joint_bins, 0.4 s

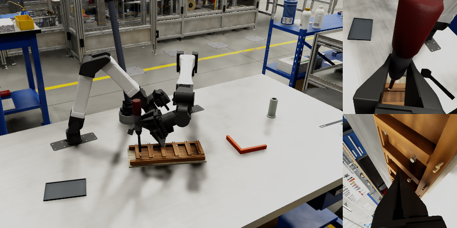R joints 67 16 124 2 134 -38, 333 -5 45, 81 14 -58, -59 7 -81, 0. L joints 36 35 75 53 25 107, 337 -114 192, -44 -81 -40, -88 48 -2, 29. Camera 1417 -640 873, -75 47 -48, 52 85 2

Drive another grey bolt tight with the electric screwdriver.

128 128 128 128 128 128 2 128 128 130 125 128 128 65
